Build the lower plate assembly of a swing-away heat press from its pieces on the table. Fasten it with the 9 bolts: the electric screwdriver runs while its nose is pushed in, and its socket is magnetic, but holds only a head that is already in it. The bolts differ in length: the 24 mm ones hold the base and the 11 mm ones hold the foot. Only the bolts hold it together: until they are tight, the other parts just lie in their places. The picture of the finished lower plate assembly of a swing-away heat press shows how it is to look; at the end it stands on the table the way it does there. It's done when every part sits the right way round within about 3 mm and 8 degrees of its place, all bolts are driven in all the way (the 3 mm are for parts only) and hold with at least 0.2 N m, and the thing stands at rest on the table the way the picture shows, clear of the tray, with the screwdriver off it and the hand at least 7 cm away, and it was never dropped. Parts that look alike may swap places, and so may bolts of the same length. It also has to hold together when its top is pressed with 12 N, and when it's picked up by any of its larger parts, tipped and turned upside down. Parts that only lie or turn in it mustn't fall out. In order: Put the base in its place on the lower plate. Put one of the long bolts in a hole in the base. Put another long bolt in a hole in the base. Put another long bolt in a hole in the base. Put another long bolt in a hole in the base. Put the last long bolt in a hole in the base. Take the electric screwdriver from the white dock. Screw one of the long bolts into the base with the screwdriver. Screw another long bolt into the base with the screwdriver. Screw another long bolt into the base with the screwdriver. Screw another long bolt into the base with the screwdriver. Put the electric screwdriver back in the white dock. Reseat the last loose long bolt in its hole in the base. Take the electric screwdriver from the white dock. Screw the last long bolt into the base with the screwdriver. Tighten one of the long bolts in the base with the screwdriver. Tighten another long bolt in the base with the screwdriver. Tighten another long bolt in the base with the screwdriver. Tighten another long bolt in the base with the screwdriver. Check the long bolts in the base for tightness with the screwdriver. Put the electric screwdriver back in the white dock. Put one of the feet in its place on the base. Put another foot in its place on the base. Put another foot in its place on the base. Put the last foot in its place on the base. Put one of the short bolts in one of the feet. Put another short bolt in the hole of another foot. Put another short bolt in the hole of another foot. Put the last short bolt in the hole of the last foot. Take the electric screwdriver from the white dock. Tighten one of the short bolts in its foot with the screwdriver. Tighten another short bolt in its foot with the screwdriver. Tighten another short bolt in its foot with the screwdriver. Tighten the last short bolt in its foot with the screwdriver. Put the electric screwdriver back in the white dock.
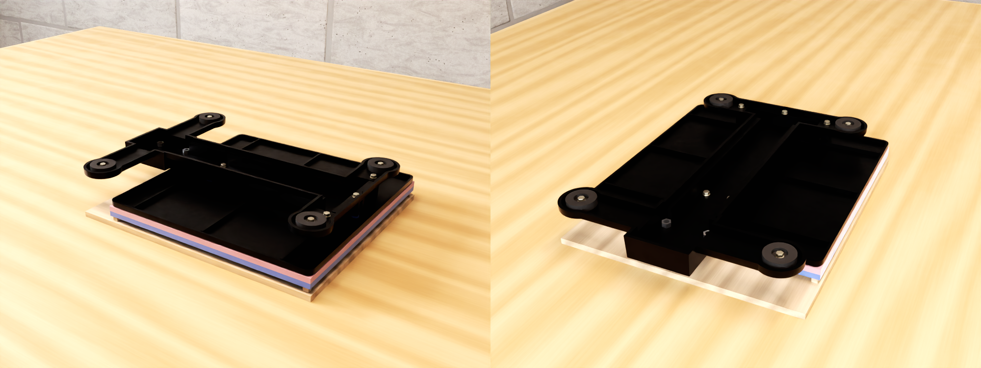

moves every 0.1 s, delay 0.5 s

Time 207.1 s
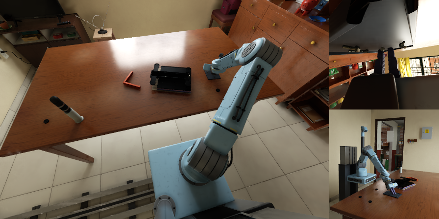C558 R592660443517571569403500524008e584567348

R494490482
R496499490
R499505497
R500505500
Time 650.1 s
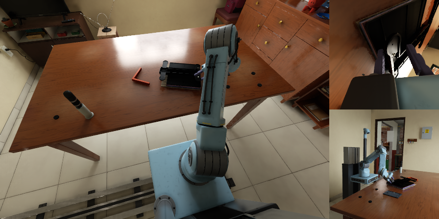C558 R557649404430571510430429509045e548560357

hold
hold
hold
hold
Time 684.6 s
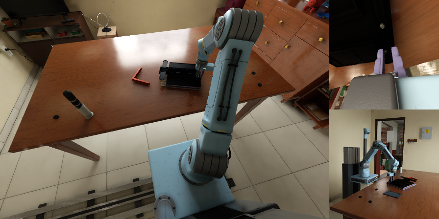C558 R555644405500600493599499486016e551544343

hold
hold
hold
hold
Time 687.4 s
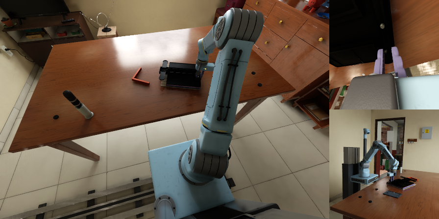C558 R555644405500600493599499486016e551544343

hold
hold
hold
hold
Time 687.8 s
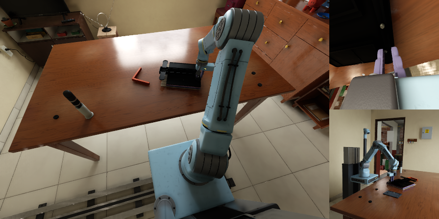C558 R555644405500600493599499486015e551544343

hold
hold
hold
hold
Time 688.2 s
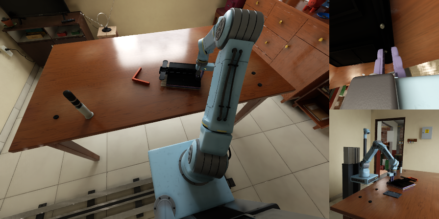C558 R555644405500600493599499486015e551544343

hold
hold
hold
hold
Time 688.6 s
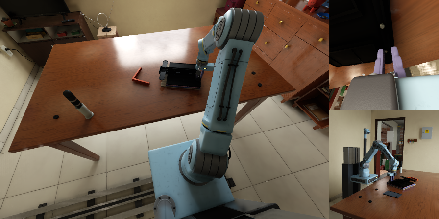C558 R555644405500600493599499486015e551544343

hold
hold
hold
hold
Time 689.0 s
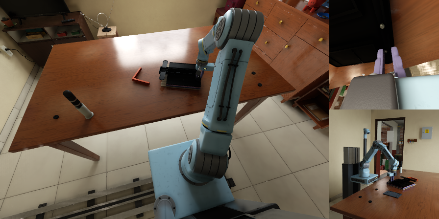C558 R555644405500600493599499486015e551544343

hold
hold
hold
hold
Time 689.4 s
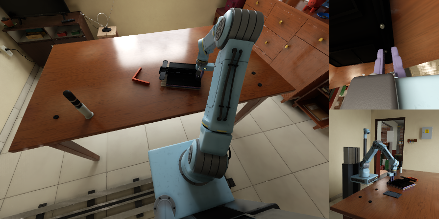C558 R555644405500600493599499486015e551544343

hold
hold
hold
hold
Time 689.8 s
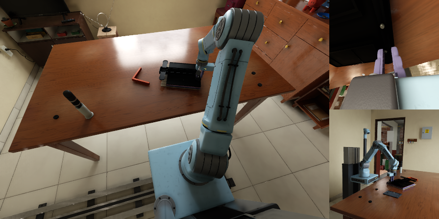C558 R555644405500600493599499486015e551544343

R500500500500500500490
hold
hold
hold
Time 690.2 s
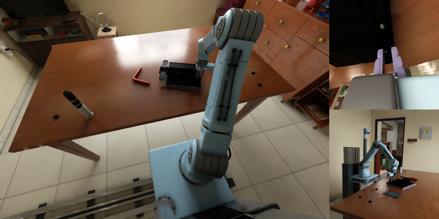C558 R555644405500600493599499486015e551544343

hold
hold
hold
hold
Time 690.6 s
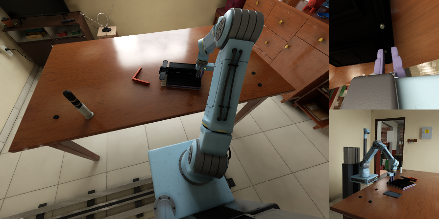C558 R555644405499600493599500486015e551544343

hold
hold
hold
hold
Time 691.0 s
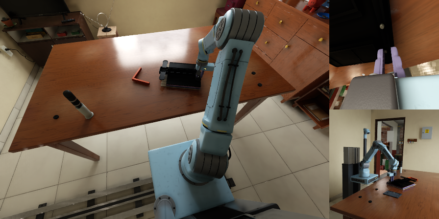C558 R555644405500600493599500486015e551544343

hold
hold
hold
hold
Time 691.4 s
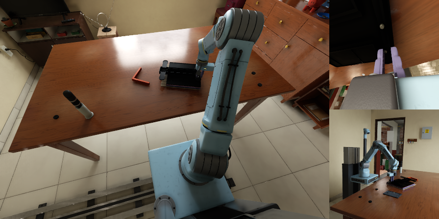C558 R555644405500600493599499486015e551544343

hold
hold
hold
hold
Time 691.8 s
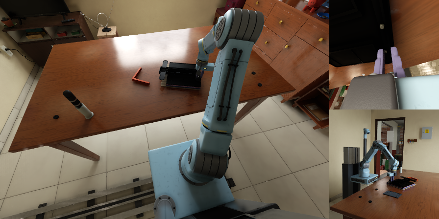C558 R555644405500600493599499486015e551544343

hold
hold
hold
hold
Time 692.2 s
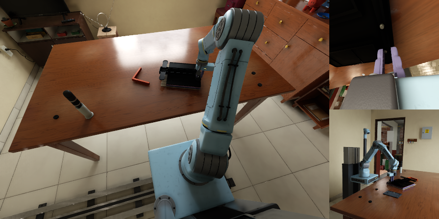C558 R555644405500600493599499486015e551544343

hold
hold
hold
hold
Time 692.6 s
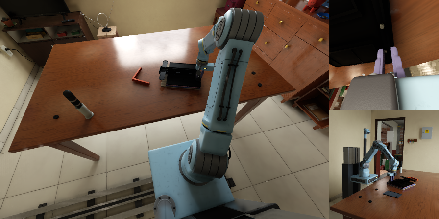C558 R555644405500600493599499486015e551544343

hold
hold
hold
hold
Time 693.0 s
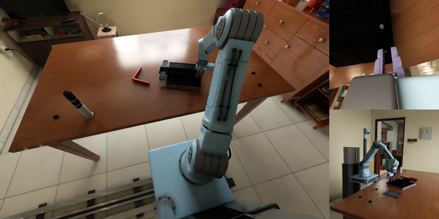C558 R555644405500600493599499486015e551544343

hold
hold
hold
hold
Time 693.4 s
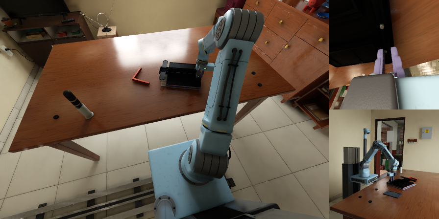C558 R555644405500600493599499486015e551544343

hold
hold
hold
hold
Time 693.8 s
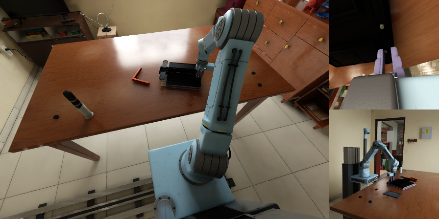C558 R555644405500600493599499486015e551544343

hold
hold
hold
hold
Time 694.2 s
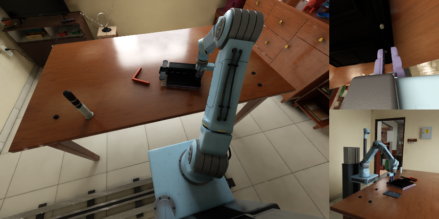C558 R555644405500600493599499486015e551544343

hold
hold
hold
hold
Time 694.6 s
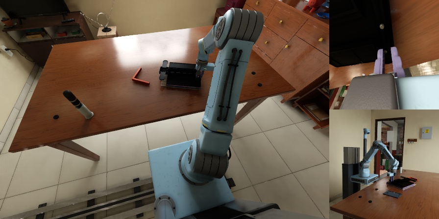C558 R555644405500600493599499486015e551544343

hold
hold
hold
hold
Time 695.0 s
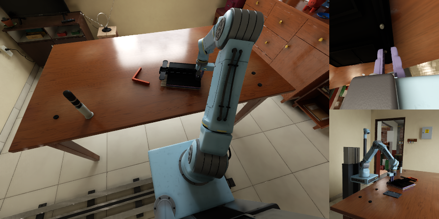C558 R555644405500600493599499486015e551544343

hold
hold
hold
hold
